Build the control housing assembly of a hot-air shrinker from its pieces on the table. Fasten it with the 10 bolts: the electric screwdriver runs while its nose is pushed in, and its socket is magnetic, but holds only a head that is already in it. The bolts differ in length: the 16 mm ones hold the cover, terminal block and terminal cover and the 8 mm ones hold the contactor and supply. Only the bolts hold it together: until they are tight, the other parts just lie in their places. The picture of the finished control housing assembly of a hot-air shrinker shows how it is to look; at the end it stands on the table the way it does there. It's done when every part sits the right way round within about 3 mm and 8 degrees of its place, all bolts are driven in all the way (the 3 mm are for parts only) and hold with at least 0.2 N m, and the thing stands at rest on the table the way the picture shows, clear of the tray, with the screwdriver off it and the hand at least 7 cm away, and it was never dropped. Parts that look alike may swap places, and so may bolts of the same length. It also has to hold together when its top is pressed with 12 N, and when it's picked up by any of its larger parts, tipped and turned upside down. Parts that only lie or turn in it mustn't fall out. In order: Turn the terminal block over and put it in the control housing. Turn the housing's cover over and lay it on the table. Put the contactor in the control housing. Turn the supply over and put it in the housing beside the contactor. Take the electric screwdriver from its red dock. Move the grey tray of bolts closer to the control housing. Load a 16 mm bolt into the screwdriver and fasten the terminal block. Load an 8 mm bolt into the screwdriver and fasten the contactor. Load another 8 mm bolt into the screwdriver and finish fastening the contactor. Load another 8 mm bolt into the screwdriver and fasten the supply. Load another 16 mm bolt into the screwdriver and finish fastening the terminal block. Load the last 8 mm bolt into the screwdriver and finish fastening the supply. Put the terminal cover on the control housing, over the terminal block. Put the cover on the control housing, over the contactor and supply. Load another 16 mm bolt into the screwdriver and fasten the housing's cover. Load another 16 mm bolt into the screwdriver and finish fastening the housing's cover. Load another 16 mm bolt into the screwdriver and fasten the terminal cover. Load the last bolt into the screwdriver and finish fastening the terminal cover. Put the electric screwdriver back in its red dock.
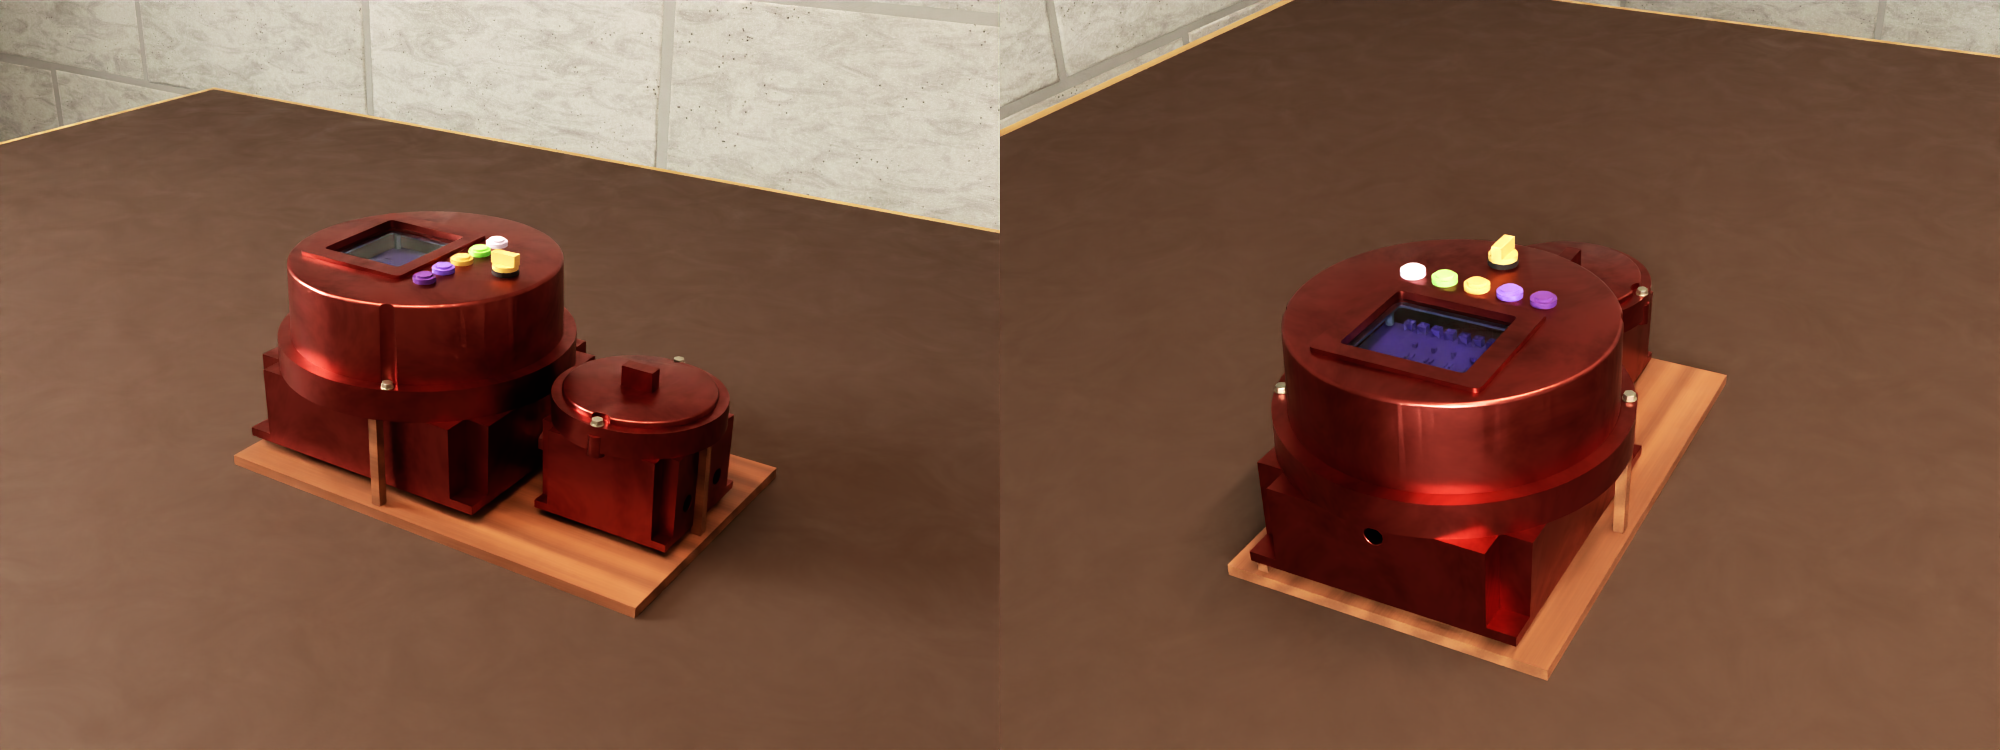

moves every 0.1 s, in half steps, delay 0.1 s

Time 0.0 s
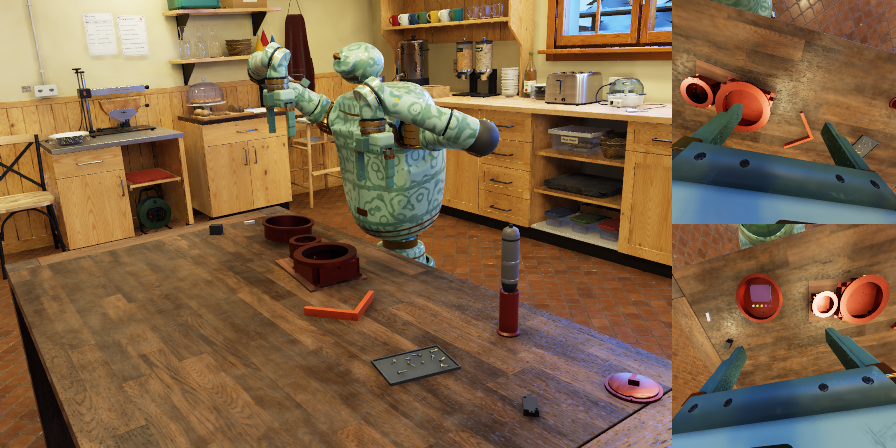C517 R456570703500600500554500416110e437525773 L519593626500600501554500416110e585568624

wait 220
R502496501 L502496501
R503484502 L502486501
R503470502e512468504 L503470502499500502500
R503456502499500502500e517452508 L503456502
R505446504e518442506 L503446502
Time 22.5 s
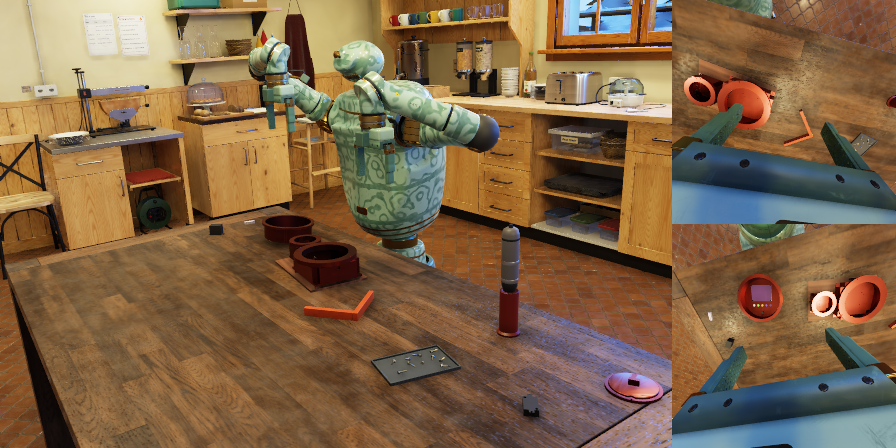C517 R456564703500600499554500416110e440519774 L519587626499600500554500416110e586562624

R503442502e519438505 L503440502
R500436500e519432505 L500436500
R500434500e518428503 L499434502
R500436500e513428503 L500434500
R500440500e507430500 L500438500e508418509
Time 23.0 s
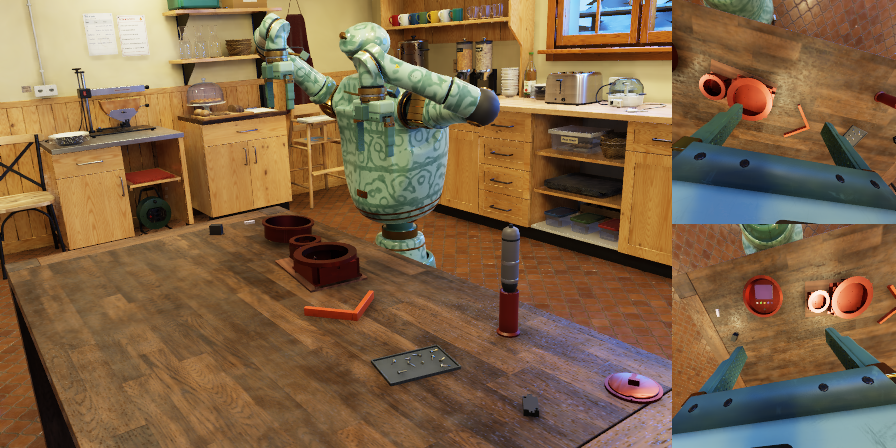C517 R457547703499600499554500416110e448503775 L519570626500600500553500416110e585545626

R498450499e500438500 L500450500e508426509
R497460500e496446499 L500460500500500500500e504448505
R498476499e491458498 L499476502e500468500
R498490499501500498500e488474496 L498490499
L500498500500500500500e500494500
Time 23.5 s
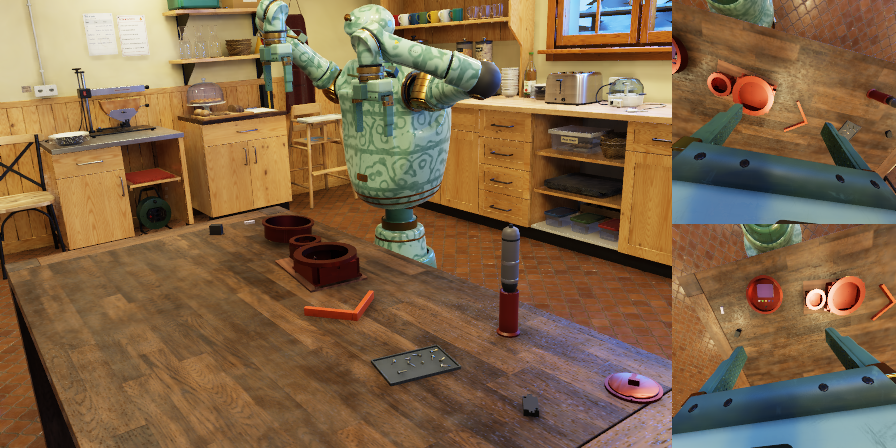C517 R456538703500600499554500416110e450494775 L519561626500600501554500416110e586533627

Re493496500
Le497506498
hold
R502500501 L502500501
hold
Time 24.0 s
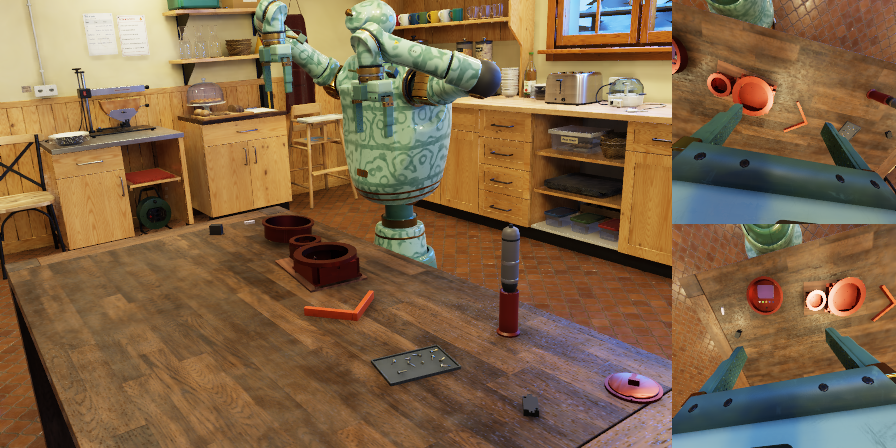C517 R456538703500600500554500416110e449493775 L519562626500600501554500416110e587532627

hold
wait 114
R503500500498500499500
R507502498496502495500
R510504493494504491500e493506502
R516506489493506487500
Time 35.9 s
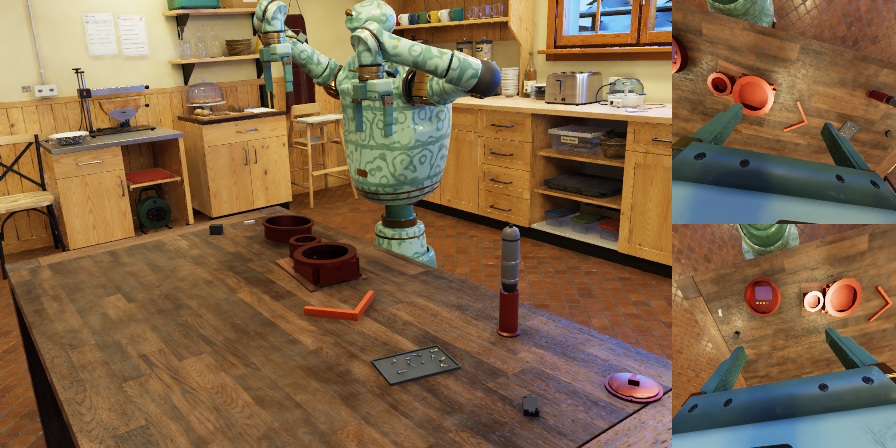C517 R457539702504600497553496415110e448494775 L519561626500600500554500416110e587532627

R521508486489506481500e487510507
R529508482484508475500e483514512
R534504478483512469500e479518514
R539500475481518463500e476524515
R546492470480522457500e474526518
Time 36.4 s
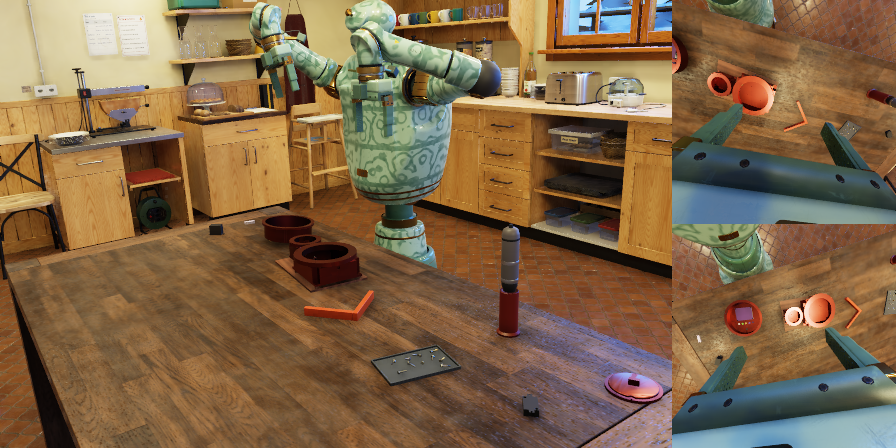C517 R465540697527595483540473413110e443498778 L519561626500600500554500416110e587532627

R549484469481526450500e473530519
R548470467481532440500e470532522
R544458466483536434500e468540526
R534442463486542426500e469542527
R522430461489546419500e470546530
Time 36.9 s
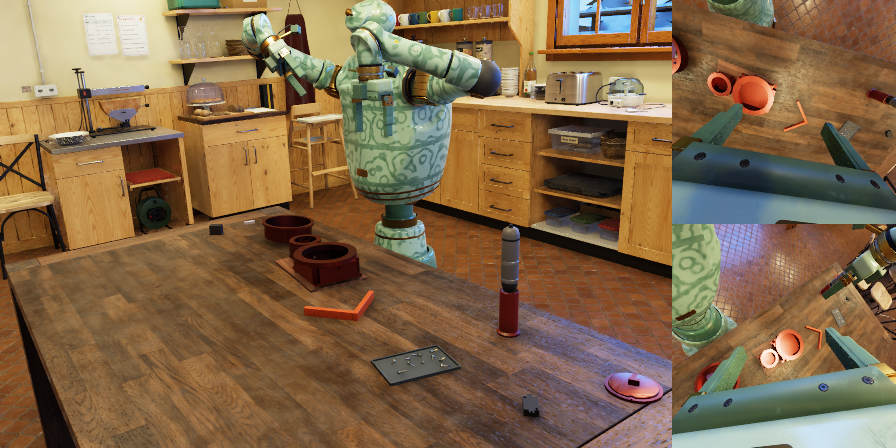C517 R477531687562564455489450414110e436507783 L519561626500600500554500416110e587532627

R502420464495550411500e469548534
R480414467500554402500e469550537
R452414471505554395500
R421422475510556389500e474556541
R392440480516554384500
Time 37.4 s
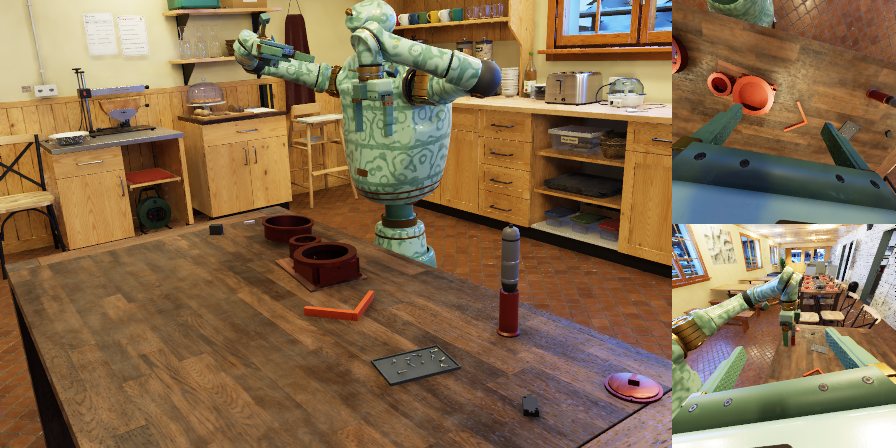C517 R468510678562505422422497438110e429520793 L519561626500600500554500416110e587532628

R372464490521554380500
R354494499525554375500
R346528510526552374500
R348564524529550374500
R357598539532550373500e495552549
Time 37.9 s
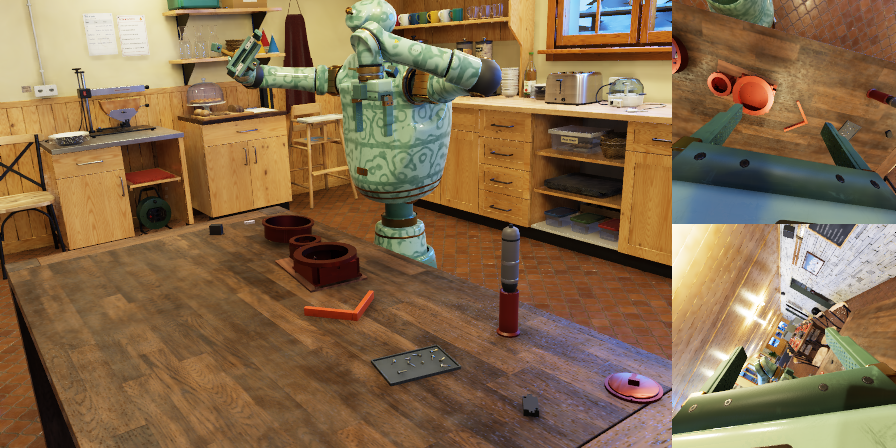C517 R430513679506485401457589484110e425533805 L519561626500600501554500416110e587532628

R379624553534550380500
R402644569536550387500e501546548
R425648584538550398500e505540549
R443654600541550410500e508534549
R458644611544548430500e511526549
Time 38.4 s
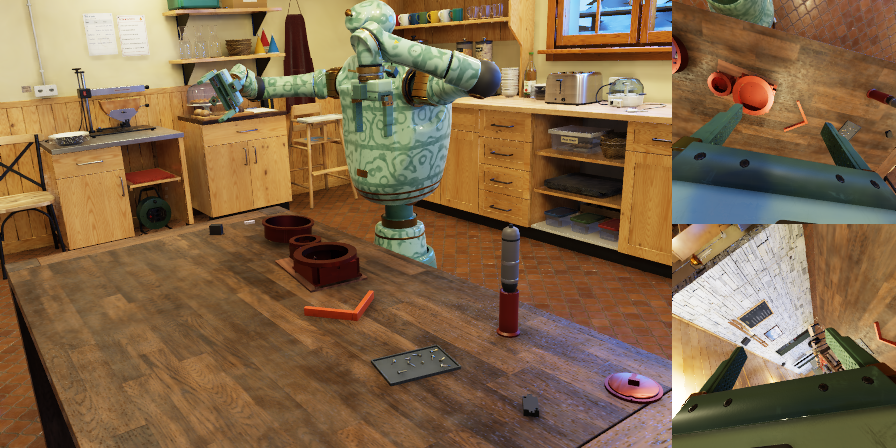C517 R405550699468534411553584513110e426544819 L519561626500600500554500416110e587532627

R468640621548542444500e512528547
R479634630552534452500e513526545
R495620632553528460500e516524542
R510602629550522465500e515518539
R521586624547516468500e516514538
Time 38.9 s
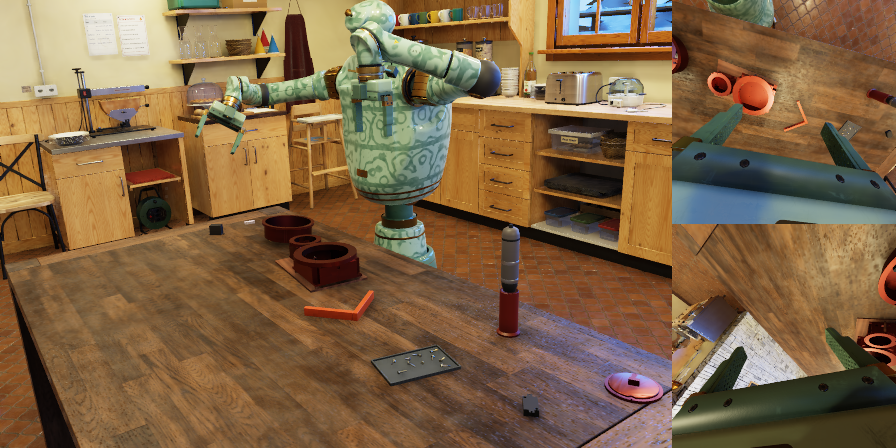C517 R402583732470580448586546520110e430551832 L519561626500600500554500416110e587532627

R528574622546512470500e516514535
R529556613542508472500e516510532
R529544603537504475500e514508528
R528532592533502480500e513506523
R526524581531500483500
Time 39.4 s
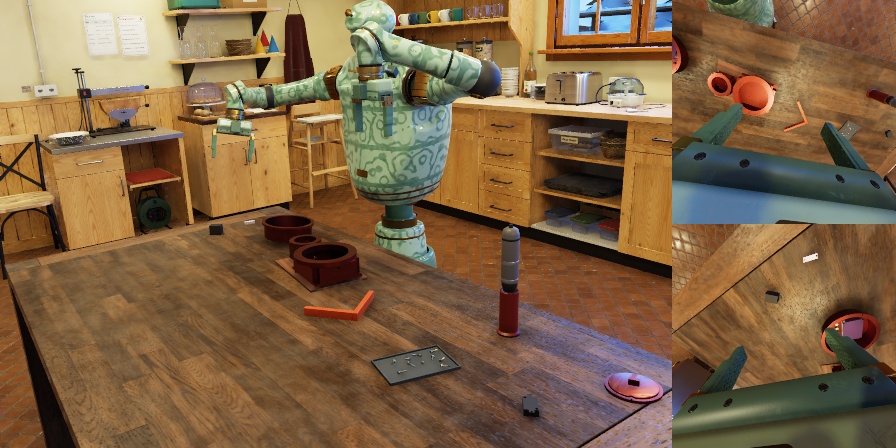C517 R409598761489597481595516525110e435554841 L519561626500600500554500416110e587532627

R523518568527498485500e509502517
R519514557520498487500
R515510547516498489500e509504512
R512506534513498493500
R509504522508500496500
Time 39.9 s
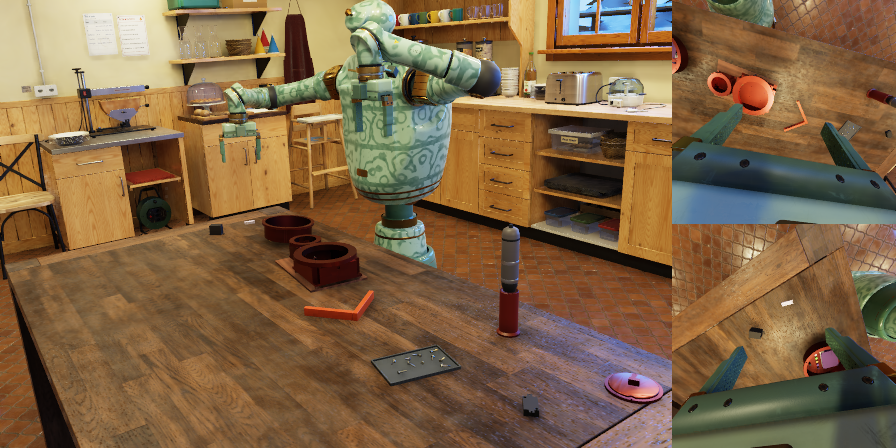C517 R414601775499600498596501529110e437554845 L519561626500600500554500416110e587532627

R504500511504500498500
hold
hold
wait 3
R500502500500500500488
R499510502
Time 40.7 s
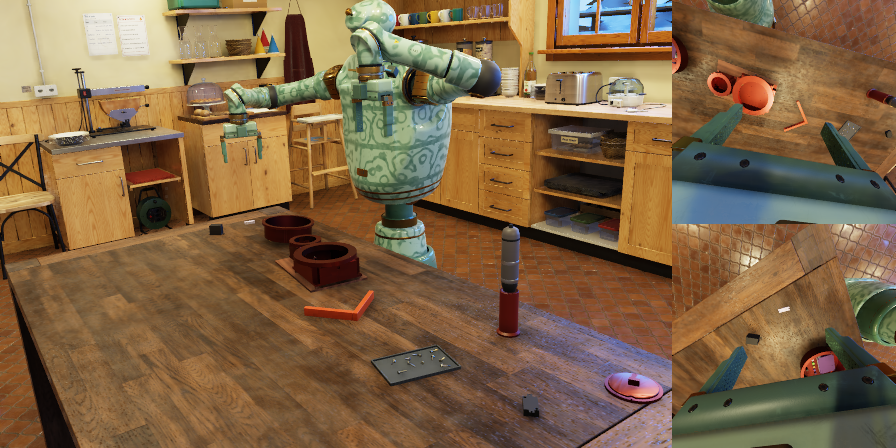C517 R414601777500600500596500529110e437554845 L519561626500600500554500416110e587532627

R499522502500500500470
R499538502
R502554501500500500479
R502570501
R501580498
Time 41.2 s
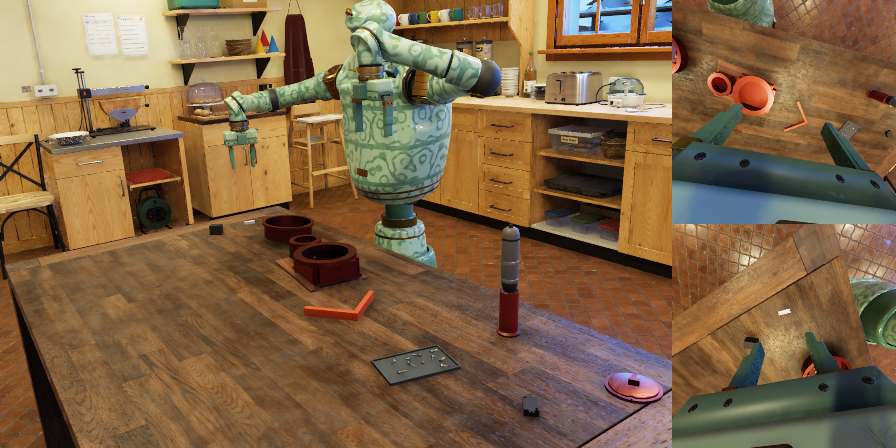C517 R414611777500600500596500529051e438559845 L519561626500600500554500416110e587532627

R501588498
R500590500
R502594501
R502590504500500500503
R502578504
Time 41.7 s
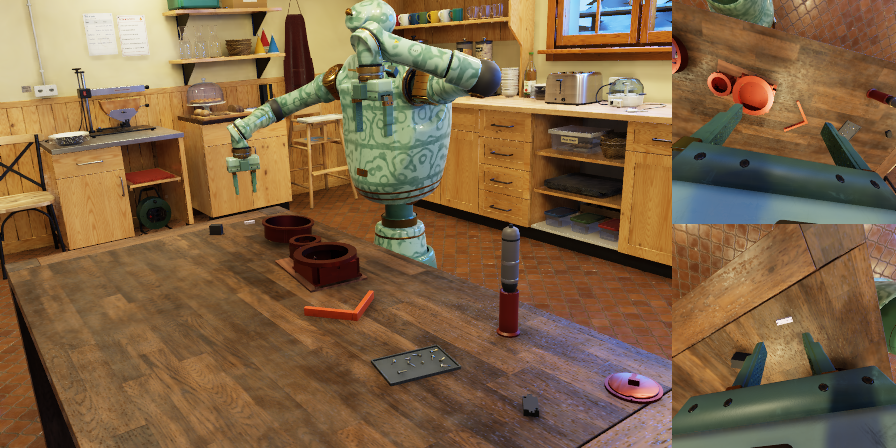C517 R414636777501600500596499529051e441569843 L519561626500600500554500416110e587532627

R502564504500500503495
R502544501
R500526500
R500516500
R500512500
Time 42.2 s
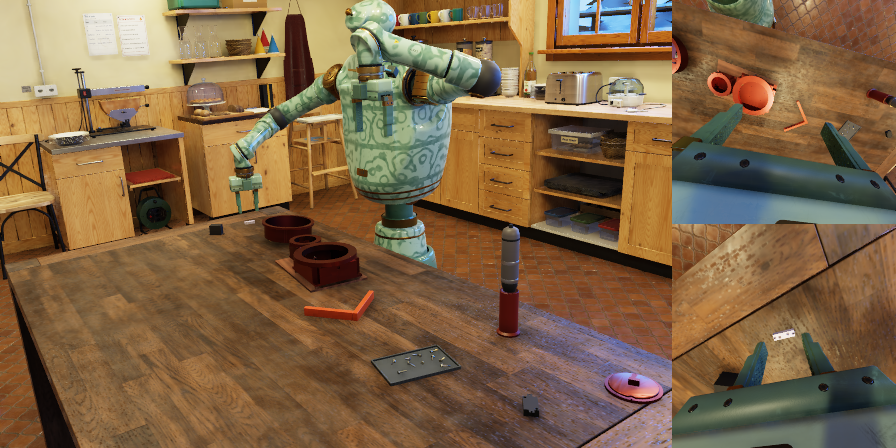C517 R415649777500600500596500529049e442574841 L519561626500600500554500416110e587532627

R500506500
hold
hold
hold
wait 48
R500504500
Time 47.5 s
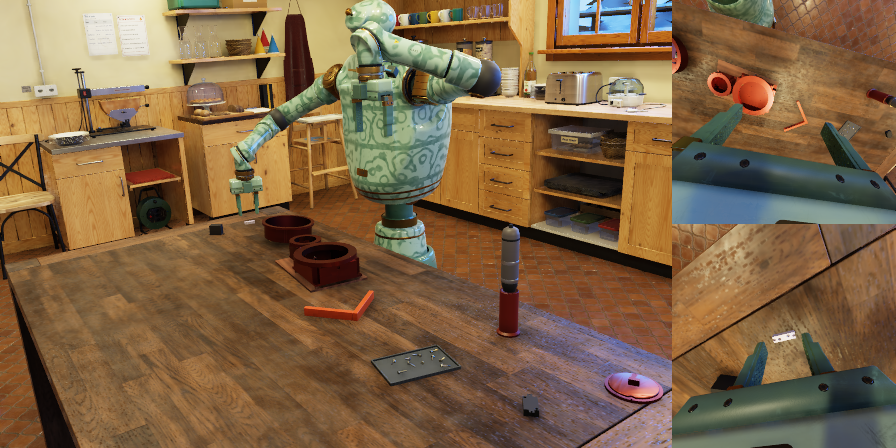C517 R415650777500600500596500529049e442574841 L519561626500600500554500416110e587532627

R501514498498498499500
R501524498498496499500
R502526497
R501524498
R500516500
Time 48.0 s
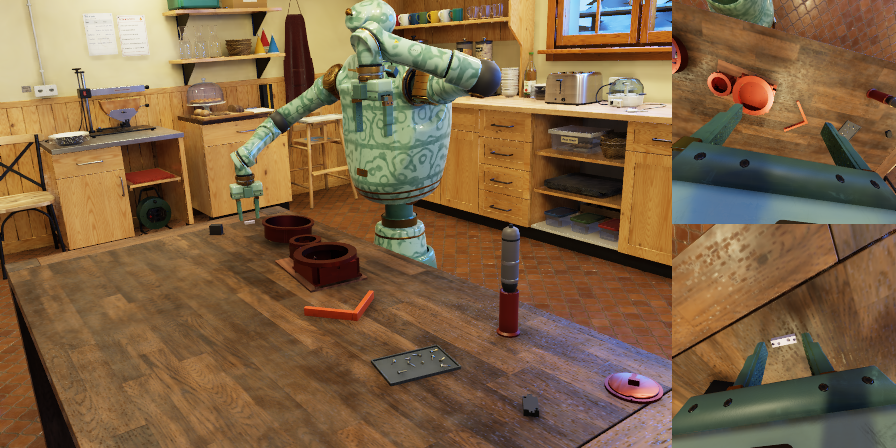C517 R415656777501600500595499530049e443577839 L519561626500600500554500416110e587532627

R500510500
R501506498
R501506498
hold
R500500500
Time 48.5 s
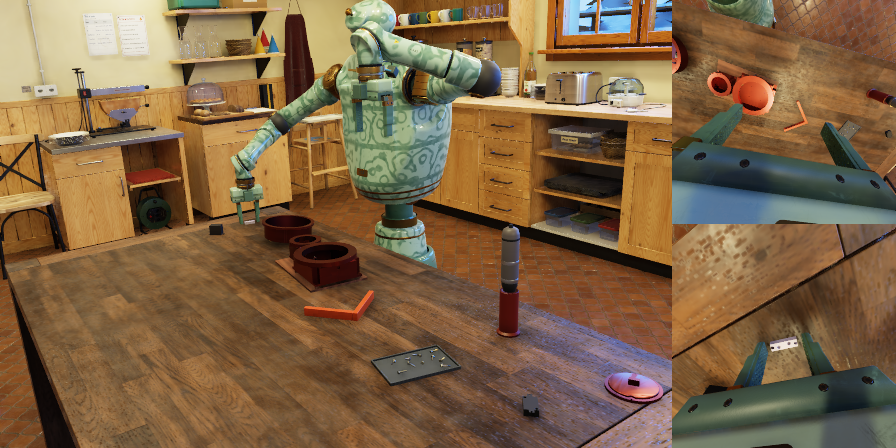C517 R415658776501600500595500530049e443578838 L519561626500600500554500416110e587532627

R500498500500500500460
R500498500500500500460
R500500500500500500463
hold
hold
R500494500
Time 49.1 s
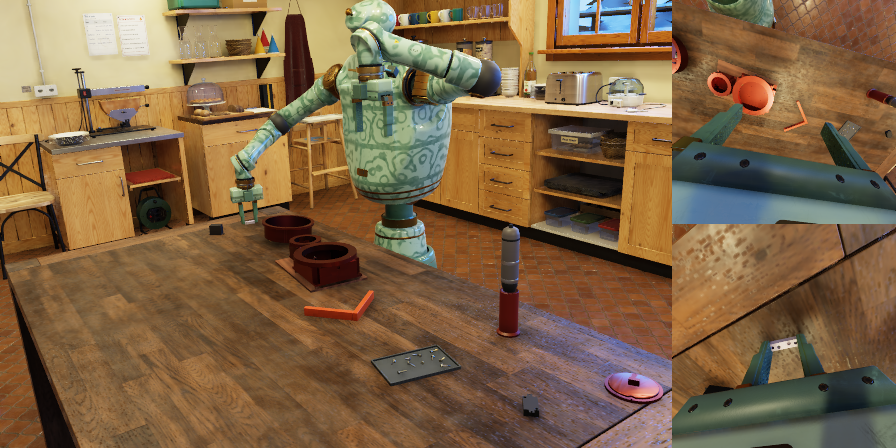C517 R415658776501600500595499530035e443578838 L519561626500600500554500416110e587532627

R500486503
R500474503
R501464498
R501464498
R500474500
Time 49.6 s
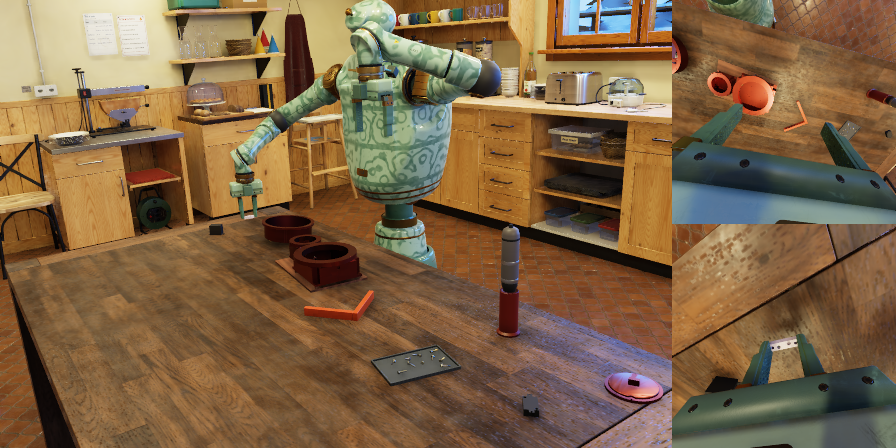C517 R415651776500600500595500530035e442575840 L519561626500600500554500416110e587532627

R500486500
hold
R500498500
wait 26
L495504504500502500500
L478518516498506499500
